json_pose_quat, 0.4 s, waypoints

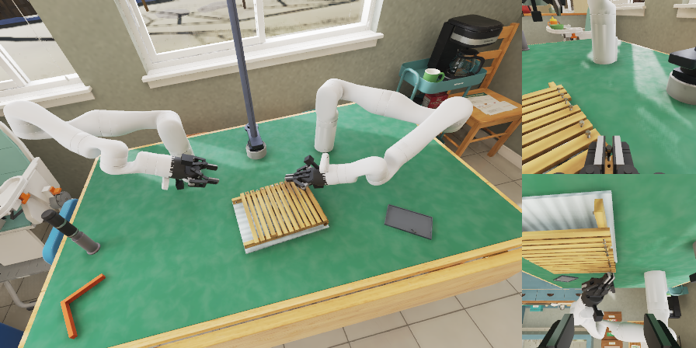R 277 -199 190, 1 87 -50, -100 1 0, 62. L 284 94 81, -48 -81 -34, -86 51 0, 6. Camera 908 -95 795, -69 8 -72, 21 97 -10
{"right": {"position": [0.277, -0.199, 0.190], "rotation": [0.354, -0.608, 0.617, 0.352], "gripper": 0.062}, "left": {"position": [0.284, 0.094, 0.081], "rotation": [0.498, 0.406, -0.710, 0.286], "gripper": 0.006}}

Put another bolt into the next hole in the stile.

{"right": {"position": [0.278, -0.200, 0.189]}, "left": {"position": [0.284, 0.094, 0.077], "gripper": 0.005}}
